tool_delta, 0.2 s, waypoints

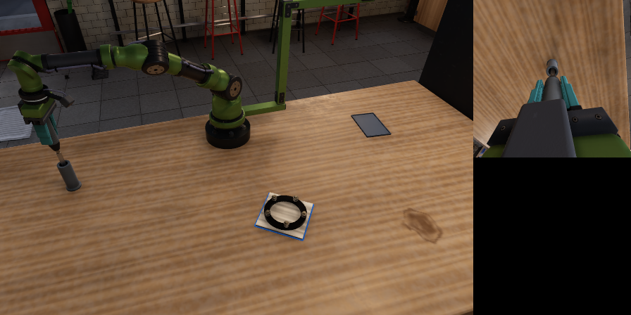R -553 577 786, -11 99 0, -5 -1 100, 34. Camera 782, -1 65 76, 100 2 0

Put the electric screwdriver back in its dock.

R496499526500500500466
